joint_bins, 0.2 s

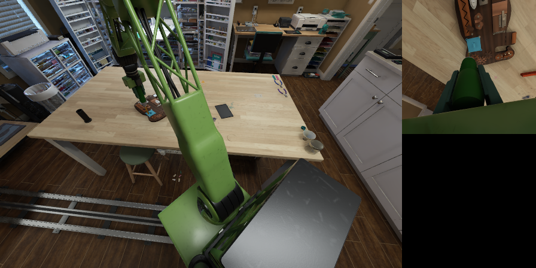R joints 3 30 108 0 41 -14, 793 -36 195, 2 0 -100, 19 -98 0, 37. Torso joints 555. Base. Camera -2 145 710, 48 -41 -78, -65 -76 0

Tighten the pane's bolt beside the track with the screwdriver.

128 128 128 128 128 128 70 128 128 128 128
